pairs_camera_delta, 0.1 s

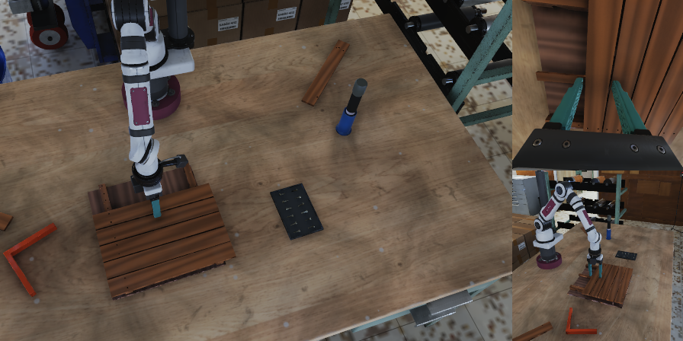R -260 84 1290, -8 52 85, 35 81 -47, 50. Camera 1210, 8 -52 -85

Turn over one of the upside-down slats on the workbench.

position x=+0 y=-3 z=-4 rotation rx=+0.0 ry=+0.0 rz=-0.1
